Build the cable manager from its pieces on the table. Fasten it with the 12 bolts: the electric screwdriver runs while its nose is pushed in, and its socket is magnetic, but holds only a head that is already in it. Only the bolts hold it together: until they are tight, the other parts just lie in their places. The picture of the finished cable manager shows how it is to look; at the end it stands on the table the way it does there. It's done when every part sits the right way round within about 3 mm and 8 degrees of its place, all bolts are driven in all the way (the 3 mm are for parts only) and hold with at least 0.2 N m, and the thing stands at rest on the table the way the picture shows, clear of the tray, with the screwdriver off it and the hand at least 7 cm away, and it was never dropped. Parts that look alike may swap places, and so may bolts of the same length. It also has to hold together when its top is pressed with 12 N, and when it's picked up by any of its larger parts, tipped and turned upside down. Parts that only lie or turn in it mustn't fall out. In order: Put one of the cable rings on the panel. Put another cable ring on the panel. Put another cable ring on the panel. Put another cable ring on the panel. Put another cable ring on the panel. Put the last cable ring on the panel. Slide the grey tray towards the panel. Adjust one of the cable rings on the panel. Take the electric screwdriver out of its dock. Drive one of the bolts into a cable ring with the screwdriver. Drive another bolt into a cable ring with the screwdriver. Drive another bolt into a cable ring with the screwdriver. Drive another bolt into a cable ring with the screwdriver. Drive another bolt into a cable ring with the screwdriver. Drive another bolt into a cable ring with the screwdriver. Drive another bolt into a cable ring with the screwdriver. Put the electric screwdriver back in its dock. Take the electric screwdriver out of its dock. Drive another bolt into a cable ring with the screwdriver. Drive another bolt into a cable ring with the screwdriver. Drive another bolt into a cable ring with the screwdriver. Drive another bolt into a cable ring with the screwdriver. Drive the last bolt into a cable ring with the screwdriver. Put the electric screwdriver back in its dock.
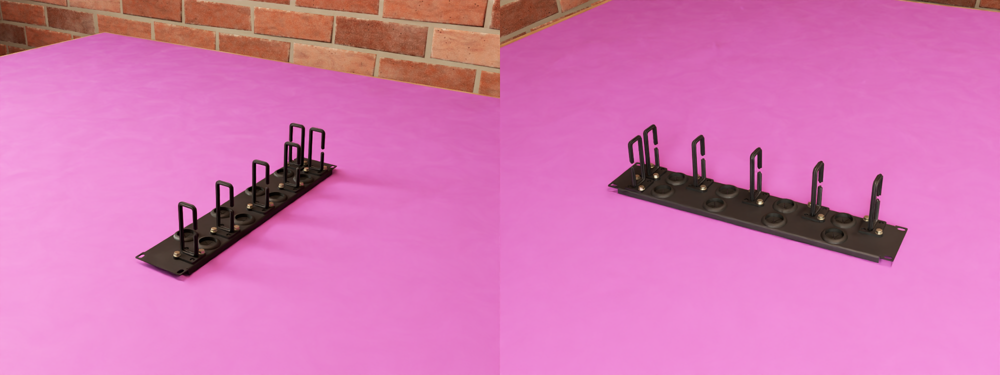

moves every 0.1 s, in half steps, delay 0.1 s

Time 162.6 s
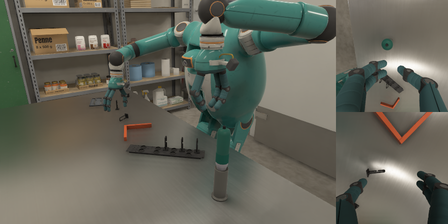C521 R433604538493599488447486416109t500436646i512562647m488562647e449545619 L527556403500600500414500448022t500520645i512481647m488482646e599507417

R501542504
R501536504
R503526503e501504502
R503516503
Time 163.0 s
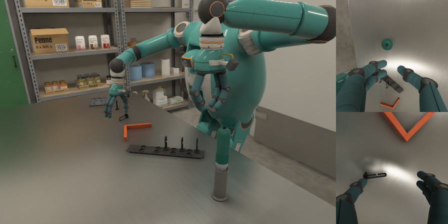C521 R434613539493599489446487417109t500436646i512562647m488562647e450549619 L526556403500600500414500448022t500520645i512481647m488482646e599507417

R501506502
R504504505
R505504506
R505504509
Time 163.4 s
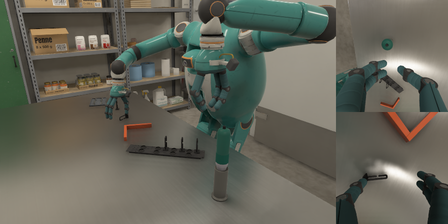C521 R434614540493599489446487417109t500436646i512562647m488562647e450549620 L527556403500600500414500448022t500520645i512481647m488482646e599507417

R506504511
R506504511
R505506509t500501500
R505506509
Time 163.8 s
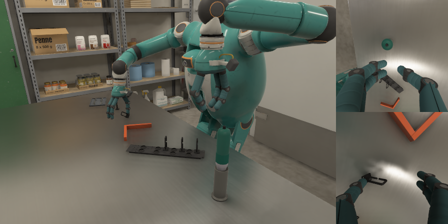C521 R436615542493599489446487417110t500435646i512562647m488562647e451549622 L526556403500600500414500448022t500520645i512481647m488482646e599507417

R506508508
R504508507t500501500
R504508507
R502510506t500502500
